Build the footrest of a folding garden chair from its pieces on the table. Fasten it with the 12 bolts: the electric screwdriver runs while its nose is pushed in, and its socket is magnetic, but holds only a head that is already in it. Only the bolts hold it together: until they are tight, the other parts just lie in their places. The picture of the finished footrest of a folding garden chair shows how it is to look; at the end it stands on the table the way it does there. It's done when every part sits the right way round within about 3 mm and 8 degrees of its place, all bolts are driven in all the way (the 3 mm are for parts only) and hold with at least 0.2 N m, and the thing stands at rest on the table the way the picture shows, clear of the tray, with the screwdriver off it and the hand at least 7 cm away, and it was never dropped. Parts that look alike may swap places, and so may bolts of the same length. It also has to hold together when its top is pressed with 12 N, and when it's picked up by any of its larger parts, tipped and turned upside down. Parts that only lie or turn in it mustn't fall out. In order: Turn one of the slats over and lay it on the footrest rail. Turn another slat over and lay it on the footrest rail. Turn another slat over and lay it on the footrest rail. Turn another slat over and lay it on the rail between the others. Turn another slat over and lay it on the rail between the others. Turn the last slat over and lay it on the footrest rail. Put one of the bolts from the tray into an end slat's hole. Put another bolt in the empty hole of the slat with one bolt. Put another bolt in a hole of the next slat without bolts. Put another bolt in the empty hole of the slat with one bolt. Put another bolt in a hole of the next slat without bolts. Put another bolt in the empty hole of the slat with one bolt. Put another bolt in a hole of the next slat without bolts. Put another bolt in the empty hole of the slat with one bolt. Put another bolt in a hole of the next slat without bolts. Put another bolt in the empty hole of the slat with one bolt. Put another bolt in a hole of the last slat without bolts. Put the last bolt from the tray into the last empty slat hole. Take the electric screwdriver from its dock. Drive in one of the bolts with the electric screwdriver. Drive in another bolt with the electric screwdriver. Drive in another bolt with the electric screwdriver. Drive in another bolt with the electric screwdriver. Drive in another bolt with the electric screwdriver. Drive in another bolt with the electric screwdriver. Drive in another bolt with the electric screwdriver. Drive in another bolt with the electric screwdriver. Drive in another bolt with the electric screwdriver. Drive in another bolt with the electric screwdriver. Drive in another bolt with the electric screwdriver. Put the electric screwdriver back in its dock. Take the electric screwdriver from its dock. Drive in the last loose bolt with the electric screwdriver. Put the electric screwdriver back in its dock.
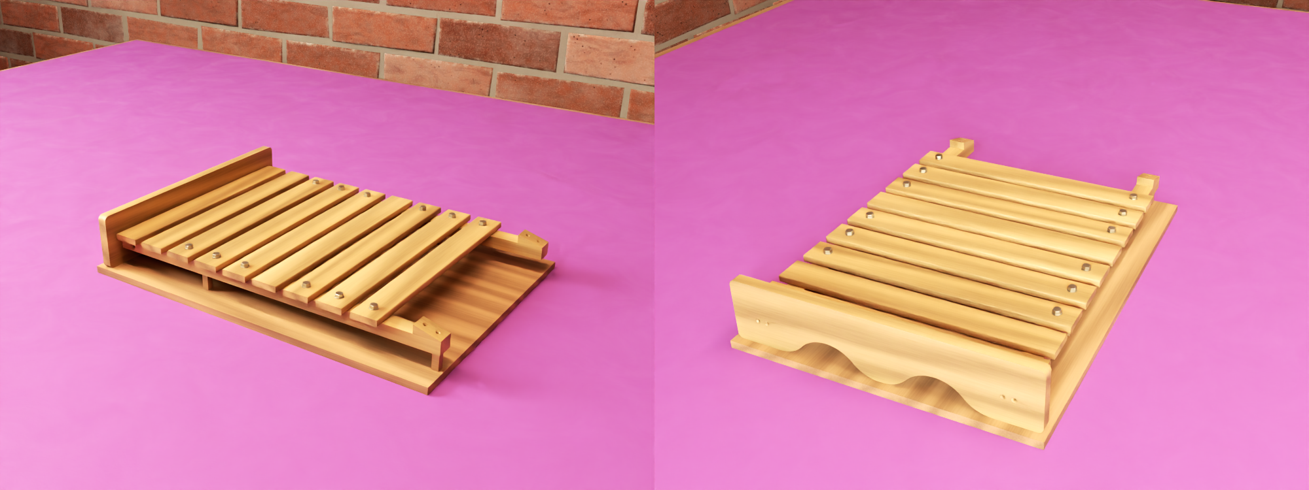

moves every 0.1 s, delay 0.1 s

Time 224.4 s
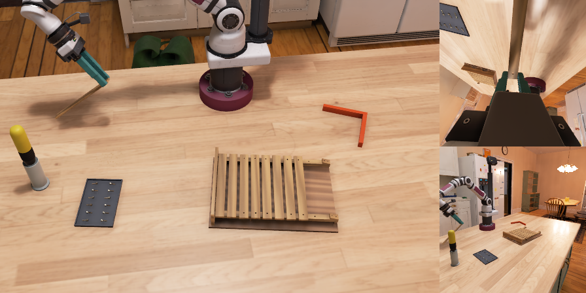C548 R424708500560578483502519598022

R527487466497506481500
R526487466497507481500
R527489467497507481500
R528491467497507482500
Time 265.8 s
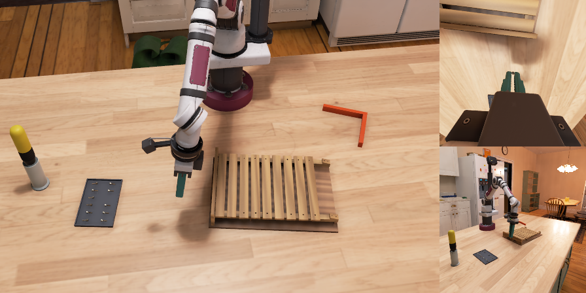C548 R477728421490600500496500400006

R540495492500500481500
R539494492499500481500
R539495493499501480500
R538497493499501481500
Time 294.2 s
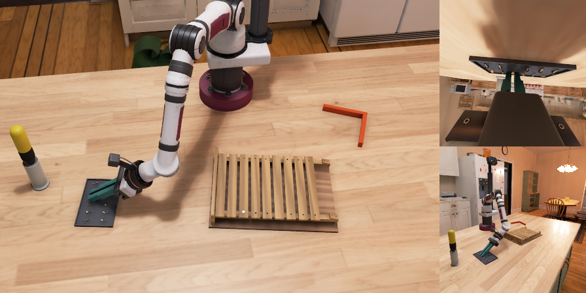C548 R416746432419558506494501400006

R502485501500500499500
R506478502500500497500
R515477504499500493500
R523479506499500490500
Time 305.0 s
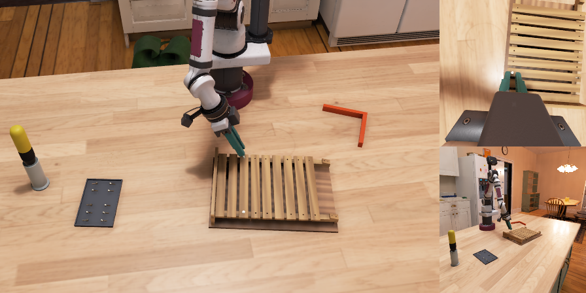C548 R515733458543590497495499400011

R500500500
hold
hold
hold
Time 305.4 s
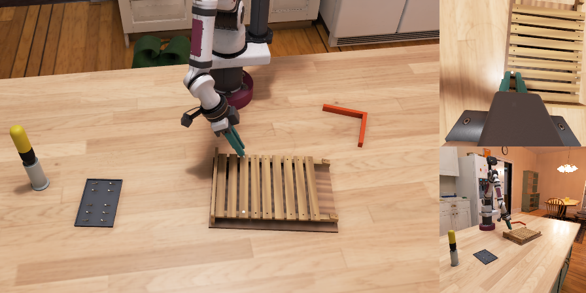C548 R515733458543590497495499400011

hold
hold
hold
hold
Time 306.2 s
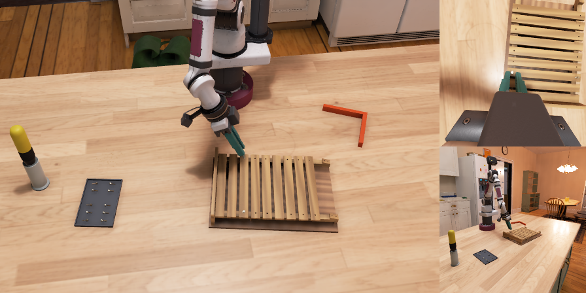C548 R515733458543590497495499400011

hold
hold
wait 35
R499500499
R495499497500500501500
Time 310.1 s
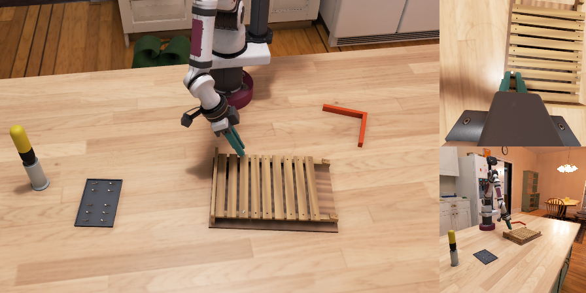C548 R515733458543590497495499400011

R490498495500500502500
R482496490500500504500
R475495486500500507500
R469494484500500512500
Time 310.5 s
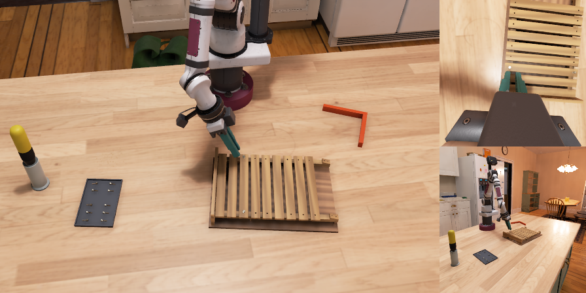C548 R510732456540592498495499400011

R464495482501500516500
R462496481501500518500
R461497480501500519500
R462498479500500520500
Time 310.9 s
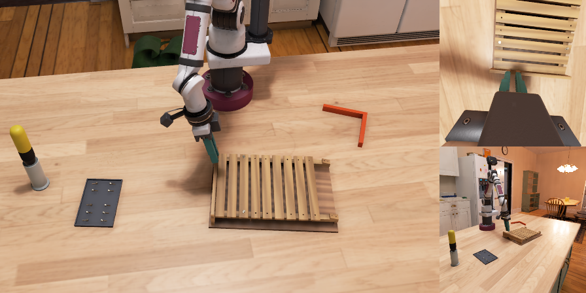C548 R495730449521598499496500400011

R463498478500500520500
R463498478500500520500
R462499479500500520500
R462499479501500520500
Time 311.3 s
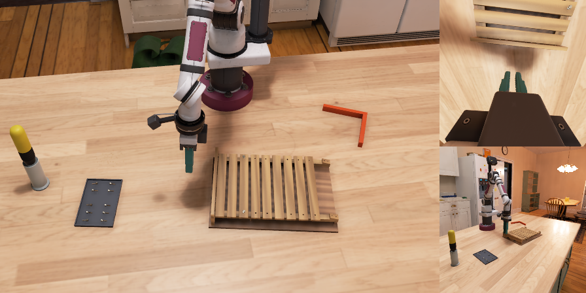C548 R478729440493600500496500400011

R462499478501500520500
R463500478500500520500
R463501478500500521500
R463502479500499521500
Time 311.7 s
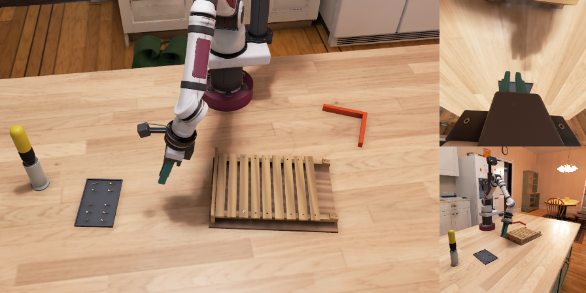C548 R461728431466594503495501400011

R463503481500499520500
R463504481500500520500
R464506480500500520500
R465508481500499519500
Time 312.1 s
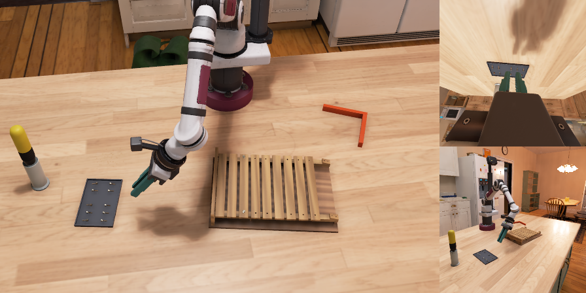C548 R445730423440580504495501400011

R467511484500499518500
R471515487500499515500
R476517490500499511500
R482517493499499506500
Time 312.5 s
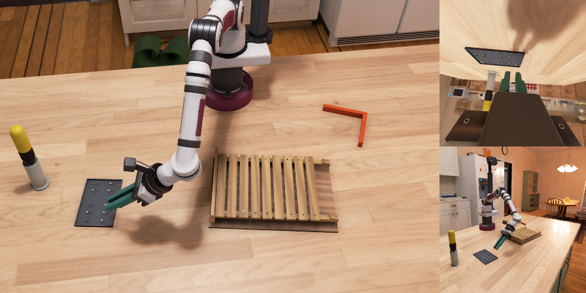C548 R430734416423563505494501400011

R487516496499499503500
R492511498
R496507499
hold
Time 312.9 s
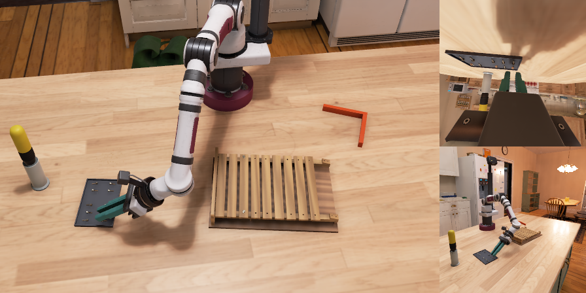C548 R424741414419559505495501400011

R500501500
hold
hold
hold
hold
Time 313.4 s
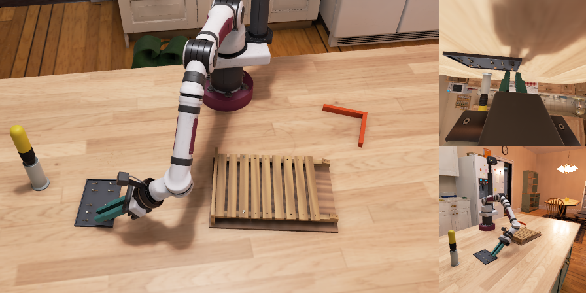C548 R424741414419559504495501400011

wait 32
R499500500
R496501501498500500500
R491502501496500501500
R484504501495500501500
R481506502494500500500
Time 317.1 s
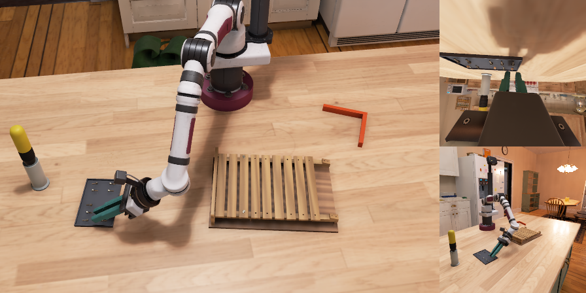C548 R421742414419558502495497400011

R485507502495500500500
R490507501
R494506500
R497504500500500500497
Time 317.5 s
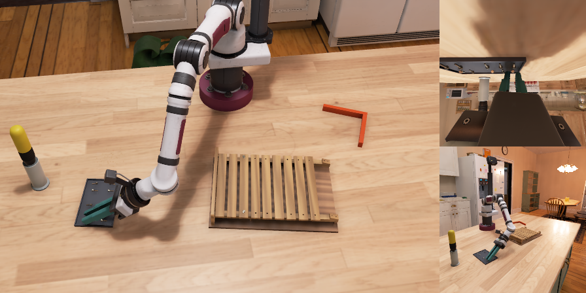C548 R415745415419558499495491401011

hold
hold
R500502501500500500497
hold
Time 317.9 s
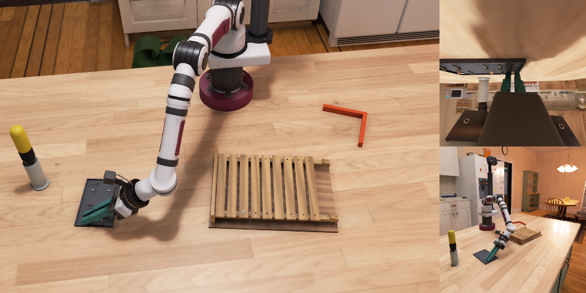C548 R415746415418558499495491401006

hold
R500502501500500500506
hold
hold
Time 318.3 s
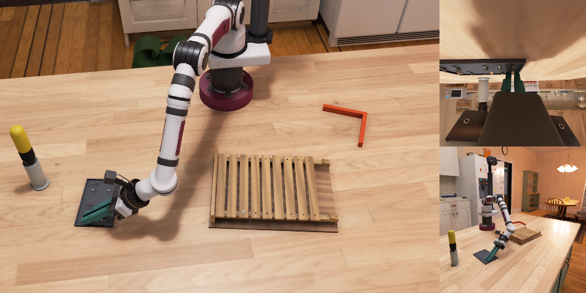C548 R415746415418557498495490401006

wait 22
R500500501
R500496501
R501489501501500499500
R505481500501500497500
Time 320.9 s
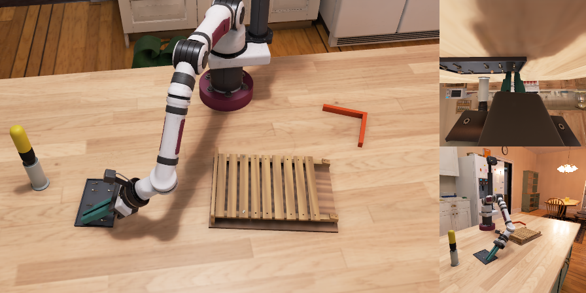C548 R415744415418558498495491401006

R512477500500500495500
R521478501500500492500
R530482501501500488500
R538486499501500484500
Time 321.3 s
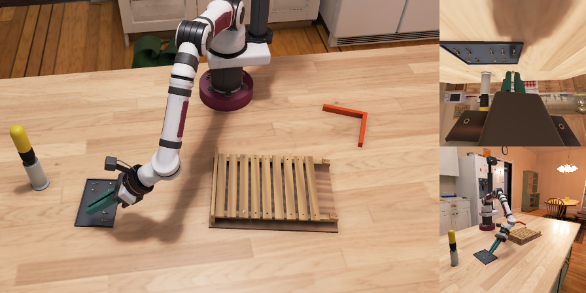C548 R421735415424565498495491401006

R543490500501500482500
R545494500501499481500
R546497500500499480500
R546498501500499480500
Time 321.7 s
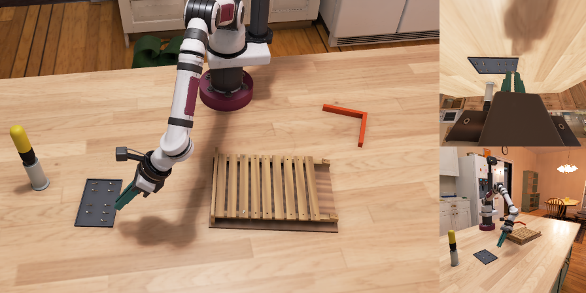C548 R440731415443582497495493400006

R547498500501499480500
R548498499501499480500
R548497499501500480500
R547496499501499480500
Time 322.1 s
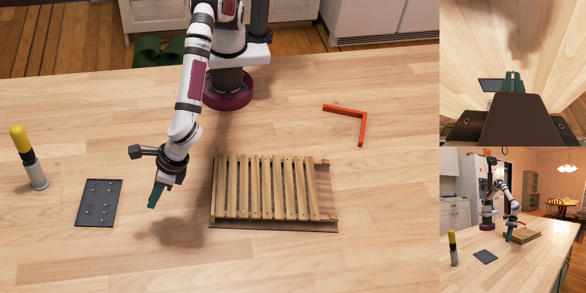C548 R460730415468595497494495400006

R548496499501499480500
R549497500500499480500
R549496500500499480500
R549495499500499479500
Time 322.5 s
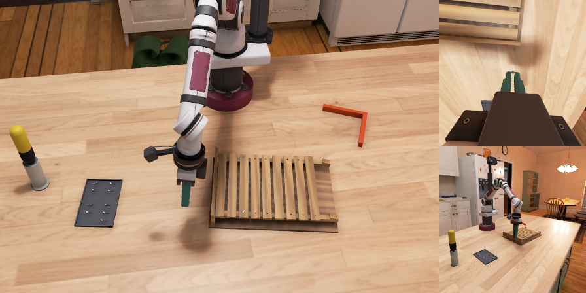C548 R481729414496600497494496400006

R549495499501499479500
R548494501501499480500
R547495501500499481500
R544498500500499483500
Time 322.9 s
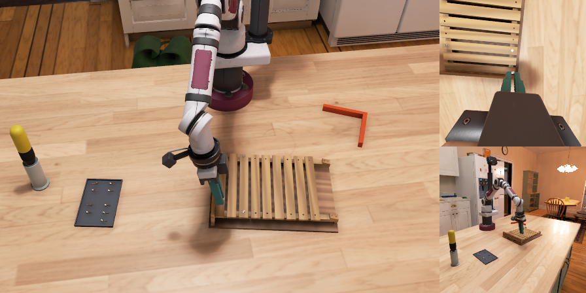C548 R502726414524597497494499400006

R539504500500499486500
R532511501500499490500
R523516501500500494500
R513518500500500496500
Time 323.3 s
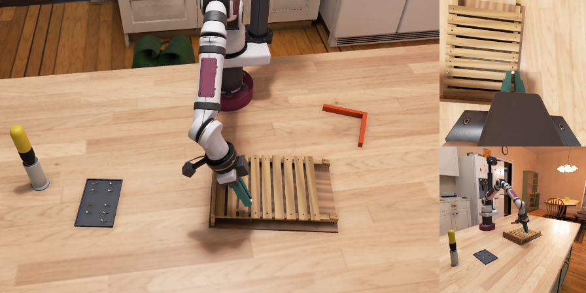C548 R517729414540592498496499400006

R507517500
R502512500
R500507500
hold
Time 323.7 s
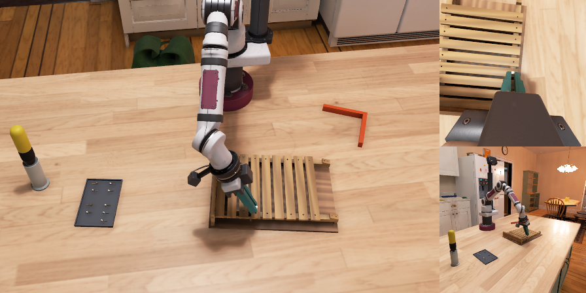C548 R520735414542591498496499400006

hold
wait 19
R500501500
R500503500
R500504499
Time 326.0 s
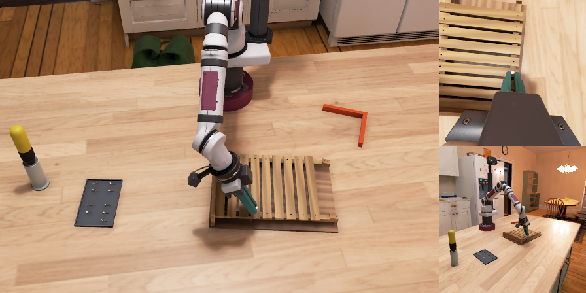C548 R520736414542591498496499400006

R500503499
R500503500
hold
hold
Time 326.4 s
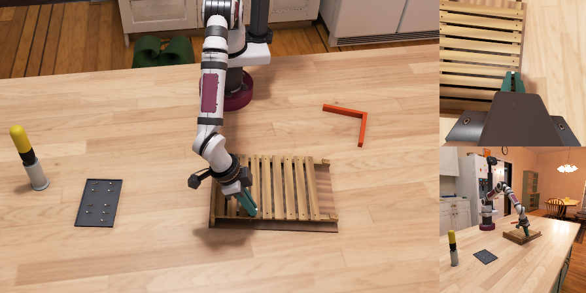C548 R520737414542591498496499400006

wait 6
R500501500
R500503500
R500503500
hold
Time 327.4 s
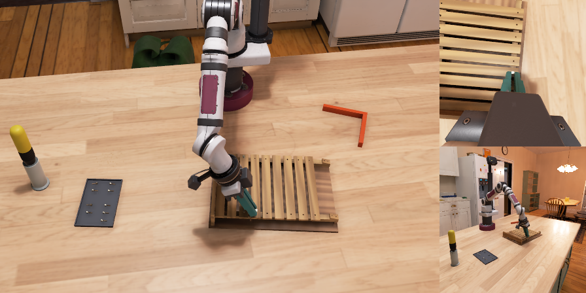C548 R520738414542591498496499400006

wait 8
R499500500
hold
hold
hold
hold
hold
